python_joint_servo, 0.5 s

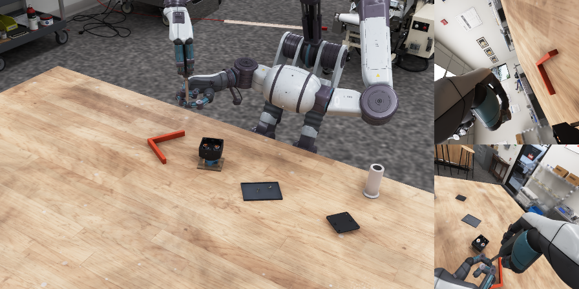R joints 103 55 -79 122 68 -64 37, 647 -108 1057, -4 3 -100, 83 55 -1, 24, tips 15 33 153, 34 78 154, 8 77 154. L joints 60 28 -79 118 -43 -59 2, 647 -101 922, 97 21 -14, -23 96 -13, 0, tips 24 -51 133, 28 -65 135, 9 -56 79. Torso joints 480. Base. Camera 1772 676 1699, -71 -42 -56, -52 85 3
right.servo_j([1.792, 0.962, -1.372, 2.126, 1.191, -1.118, 0.639])
right.gripper.move(0.024)
right.move_thumb(0.015, 0.033, 0.153)
right.move_index(0.034, 0.078, 0.154)
right.move_middle(0.008, 0.077, 0.154)
left.servo_j([1.040, 0.484, -1.376, 2.061, -0.742, -1.023, 0.040])
left.gripper.move(0.000)
left.move_thumb(0.024, -0.051, 0.133)
left.move_index(0.028, -0.065, 0.135)
left.move_middle(0.009, -0.056, 0.079)
torso.move(0.480)
base.move(0.000, 0.000, 0.000)

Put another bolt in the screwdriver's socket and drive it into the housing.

right.servo_j([1.798, 0.853, -1.380, 2.110, 1.055, -1.230, 0.874])
right.gripper.move(0.009)
right.move_thumb(0.021, 0.065, 0.143)
right.move_index(0.031, 0.063, 0.149)
right.move_middle(0.008, 0.061, 0.147)
left.servo_j([1.022, 0.480, -1.381, 2.087, -0.754, -1.045, 0.023])
left.move_thumb(0.025, -0.055, 0.131)
left.move_index(0.029, -0.061, 0.133)
left.move_middle(0.009, -0.056, 0.080)
